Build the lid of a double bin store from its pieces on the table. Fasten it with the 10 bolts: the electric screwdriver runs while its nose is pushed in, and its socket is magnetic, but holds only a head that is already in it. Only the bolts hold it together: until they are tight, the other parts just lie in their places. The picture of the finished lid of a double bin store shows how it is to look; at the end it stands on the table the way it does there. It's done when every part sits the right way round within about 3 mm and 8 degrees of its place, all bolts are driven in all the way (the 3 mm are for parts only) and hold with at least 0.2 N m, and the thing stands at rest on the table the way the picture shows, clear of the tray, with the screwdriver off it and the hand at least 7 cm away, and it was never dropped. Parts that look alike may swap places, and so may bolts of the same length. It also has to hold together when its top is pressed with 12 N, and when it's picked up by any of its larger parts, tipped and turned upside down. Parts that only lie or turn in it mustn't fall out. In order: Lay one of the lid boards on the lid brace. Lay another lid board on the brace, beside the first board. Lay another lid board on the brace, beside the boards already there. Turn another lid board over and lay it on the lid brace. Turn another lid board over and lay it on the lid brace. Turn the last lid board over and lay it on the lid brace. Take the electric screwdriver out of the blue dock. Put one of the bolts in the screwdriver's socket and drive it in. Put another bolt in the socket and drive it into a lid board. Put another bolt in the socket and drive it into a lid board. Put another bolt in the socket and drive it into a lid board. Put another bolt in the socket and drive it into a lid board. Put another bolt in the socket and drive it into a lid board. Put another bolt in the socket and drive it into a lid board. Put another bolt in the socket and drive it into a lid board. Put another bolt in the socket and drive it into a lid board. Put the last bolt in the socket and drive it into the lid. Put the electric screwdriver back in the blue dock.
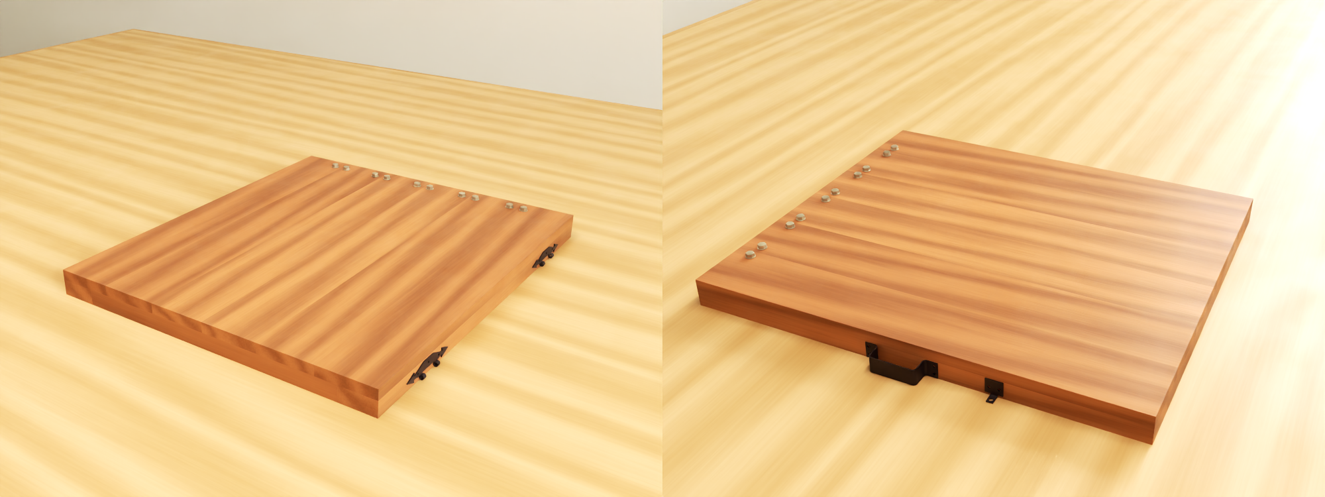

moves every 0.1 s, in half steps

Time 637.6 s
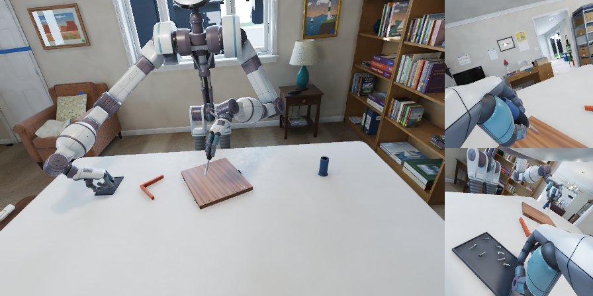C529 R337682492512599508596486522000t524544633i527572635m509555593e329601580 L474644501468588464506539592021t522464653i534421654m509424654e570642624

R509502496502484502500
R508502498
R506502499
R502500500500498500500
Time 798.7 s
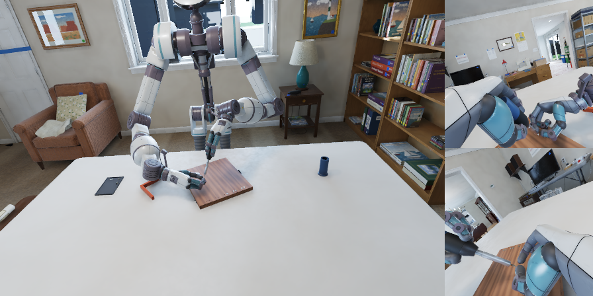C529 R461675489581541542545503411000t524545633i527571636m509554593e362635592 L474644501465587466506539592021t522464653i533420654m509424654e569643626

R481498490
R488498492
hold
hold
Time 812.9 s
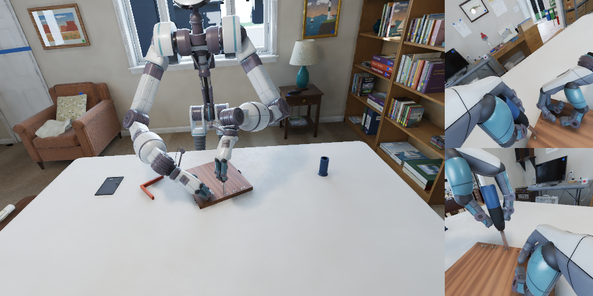C529 R469682474557576530547500412000t524543633i527573636m509554593e364627575 L488655469496600498521503598021t522464653i533420654m508424654e568631582

hold
L500510500
hold
L500510500
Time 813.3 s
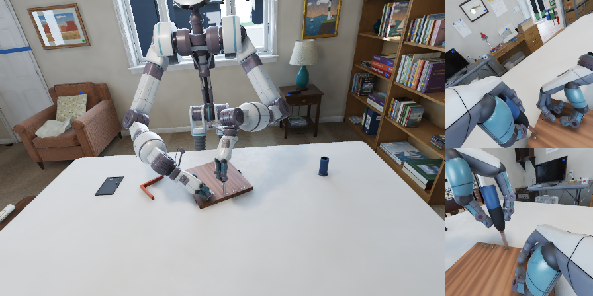C529 R469682474557576530547500412000t524543633i527573636m509554593e364627575 L488655469496600498521503598021t522464653i533420654m508424654e568631582

Lt505469489
L500510500
hold
Lm500509496
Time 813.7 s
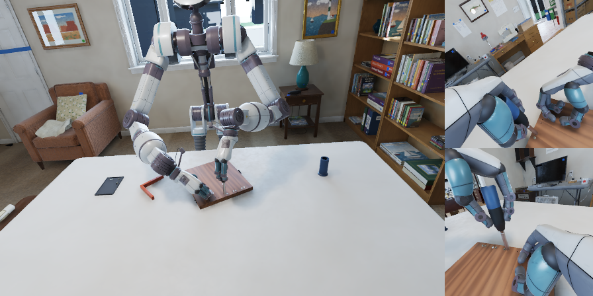C529 R469682474557576530547500412000t524543633i527573636m509554593e364627575 L488655469496600498521503598021t521464653i533420654m508424654e568631582

L500510500
hold
L500510500
L500512500
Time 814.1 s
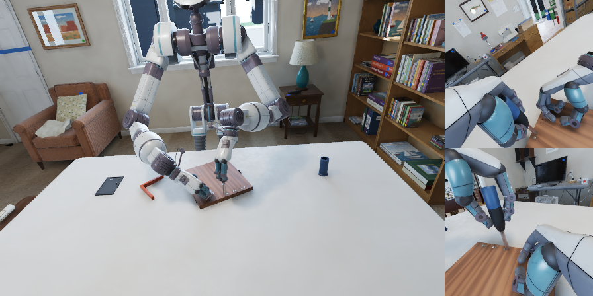C529 R469682474557576530547500412000t524543633i527573636m509554593e364627575 L488656469496600498521503598021t522464653i533420654m508424654e568631582

hold
hold
hold
hold
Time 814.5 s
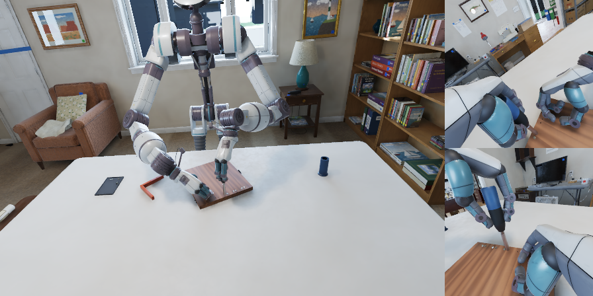C529 R469682474557576530547500412000t524543633i527573636m509554593e364627575 L488656469496600498521503598021t522464653i533420654m508424654e568631582

hold
hold
hold
hold
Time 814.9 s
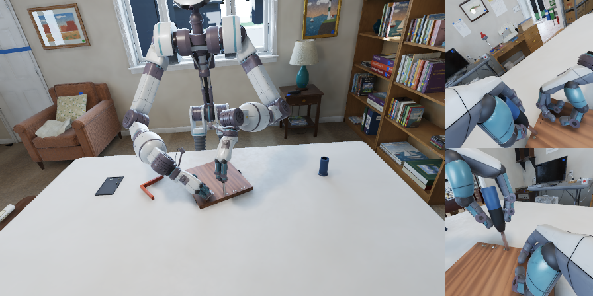C529 R469682474557576530547500412000t524543633i527573636m509554593e364627575 L488656469496600498521503598021t522464653i533420654m508424654e568631582

L500512500
hold
hold
hold
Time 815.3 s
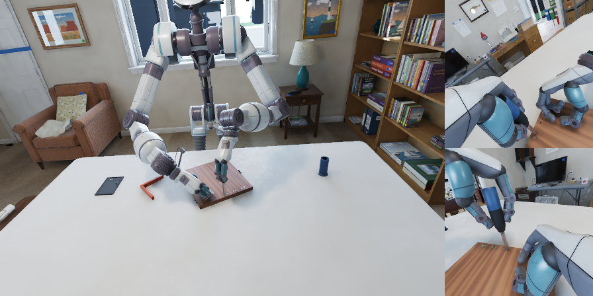C529 R469682474557576530547500412000t524543633i527573636m509554593e364627575 L488656469496600498521503598021t522464653i533420654m508424654e568631582

hold
hold
Lt492470489m501501500
Lt488471490i499524492m501499501
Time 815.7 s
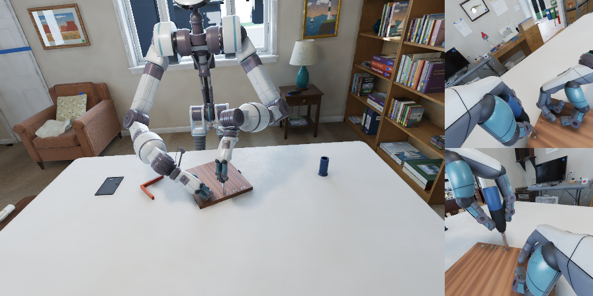C529 R469682474557576530547500412000t524543633i527573636m509554593e364627575 L488656469495600498520503598019t529463653i533418655m508428653e567631582

Lm500503499
Lt498471490i497523492m500507498
R500504498 Lt503472490m500509497
R500508498 Lt505471490
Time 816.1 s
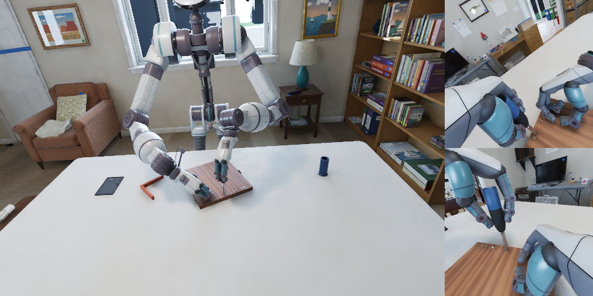C529 R469682474557576530547500412000t524543633i527573636m509554593e364627575 L488656469496600498521503598020t519463653i535420654m508424654e567631582

R500510500 L502508500
R500510500 L502504500t505471490
L500500500
R500504500 L500498500t506471489
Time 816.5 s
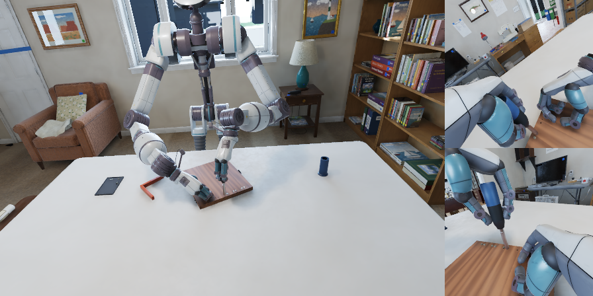C529 R469684474557576530547500412000t524543633i527573636m509554593e365627576 L488655469496600498521503598020t519463653i535420654m509424654e568631582

R500504500 L500494500
L500488500
Rt499500500 L500480500
L500474500
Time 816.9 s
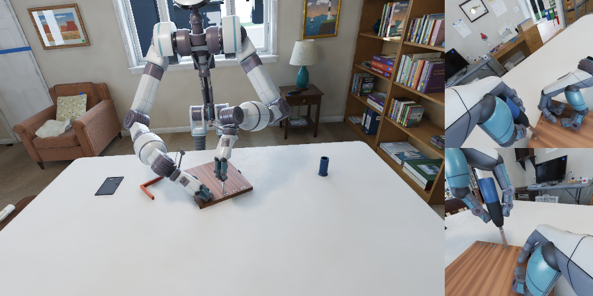C529 R469684474557576530547500412000t525543633i527573636m509554593e365627576 L488653469496600498521503598020t520463653i535420654m509424654e568631581

R502498502 L500480502502500500500t505471490
R500494502 L500484500
R500488500 L500490500
R500486500
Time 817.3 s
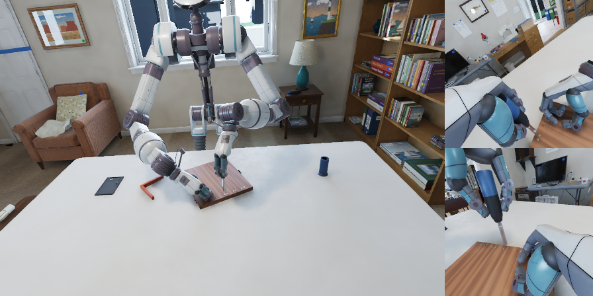C529 R469682474557576530547500412000t524543633i527573636m509554593e364627576 L488649469496600498521503598020t521463653i535420654m509424654e568630579

Lt505470490
Lt506470489
hold
R500500500
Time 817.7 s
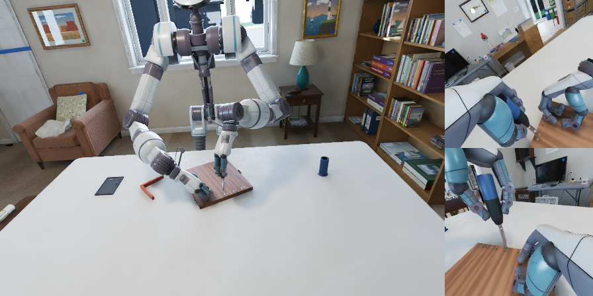C529 R469681474557576530547500412000t524543633i527573636m509554593e364627575 L488649469496600498521502598020t522463653i535420654m509425654e568630579

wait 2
Lt504470489
Lm500507497
hold
Li495522492
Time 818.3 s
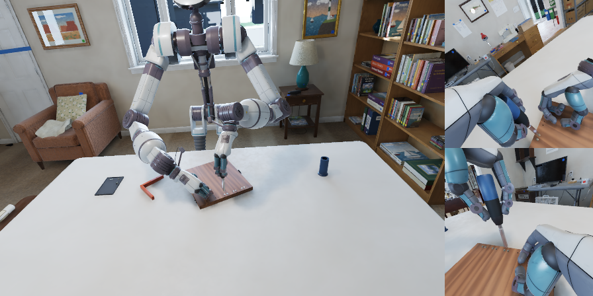C529 R469681474557576530547500412000t524543633i527573636m509554593e364627575 L488649469496600498521502598020t522463653i535420654m509425654e568630579

hold
hold
hold
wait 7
Lt503470489
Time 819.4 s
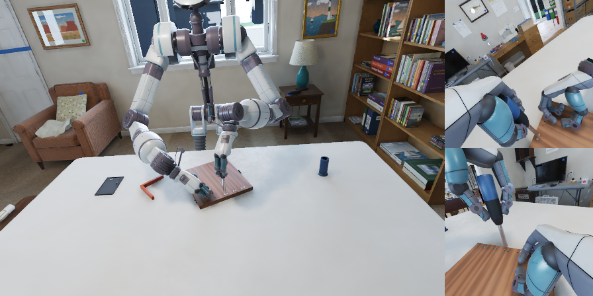C529 R469681474557576530547500412000t524543633i527573636m509554593e364627575 L488650469496600498521502598021t522463653i533420655m509425653e568630579

hold
hold
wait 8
Lm500506498
hold
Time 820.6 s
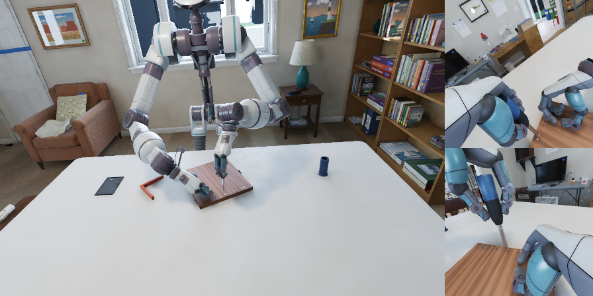C529 R469681474557576530547500412000t524543633i527573636m509554593e364627575 L488650469496600498521502598021t522463653i533420655m508425654e568630579

hold
Lt503470489
hold
hold
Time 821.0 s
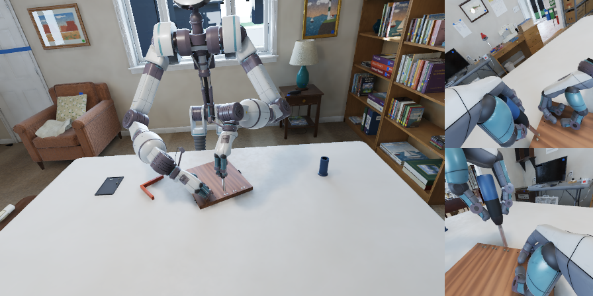C529 R469681474557576530547500412000t524543633i527573636m509554593e364627575 L488650469496600498521502598021t521463653i533420655m508425654e568630579

hold
Lm500507497
hold
hold
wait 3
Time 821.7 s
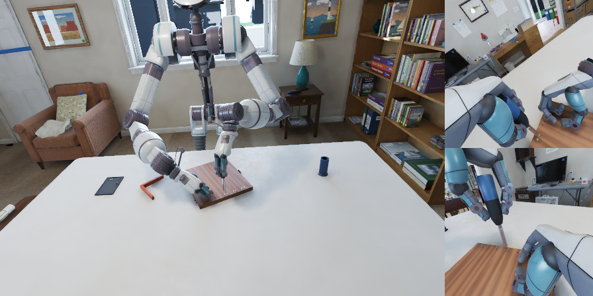C529 R469681474557576530547500412000t524543633i527573636m509554593e364627575 L488650469496600498521502598021t521463653i533420654m508425654e568630579

R497496505 L499494504
R494490509 L496490509498500502500
R484484522498504502500 L492484520493498506500
R473478534497508505500 L489482533490498508500
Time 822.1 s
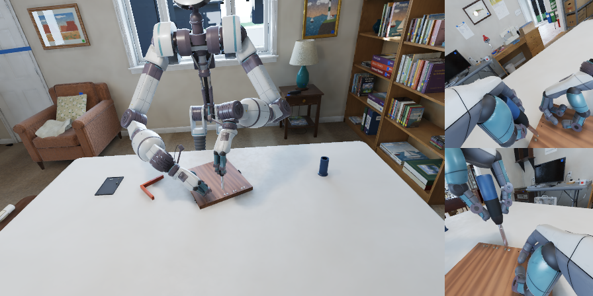C529 R466679477557577529545500411000t524543633i527573636m509554593e361627578 L486648472493600495520506598021t521463653i533420654m508425654e568630581

R458472552497510507500 L486482548486496513500
R446468565496512509500 L482480559483496518500
R440472574496514509500 L480488568480496523500
R437474577496516511500 L480494572476494523500
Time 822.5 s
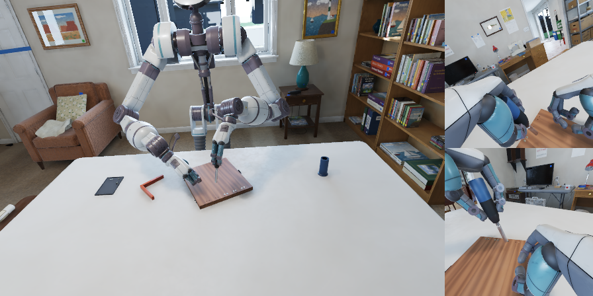C529 R454673491554582520536500407000t524543633i527573636m509554593e345624591 L482644484479596481515522596021t521463653i533420654m508425654e571636597

R433480578498516511500 L481498574478494521500
R430484576498516511500 L478498570480496521500
R428488575498516511500 L477500558483498518500m501507498e494518589
R425490573499516513500 L479504545488498513500
